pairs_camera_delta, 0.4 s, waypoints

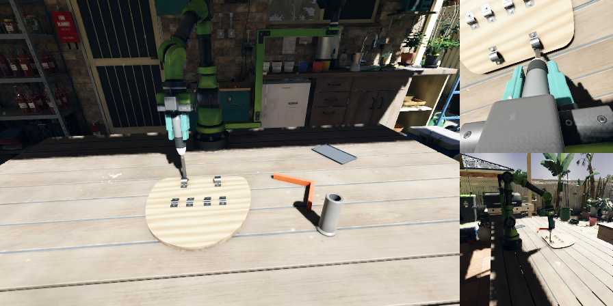R -153 -54 630, 0 95 32, -99 -3 10, 32. Camera 422, -2 -88 -47

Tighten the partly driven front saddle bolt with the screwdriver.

position x=+0 y=-9 z=-15 rotation rx=+0.0 ry=+0.9 rz=+0.5 grip=-31
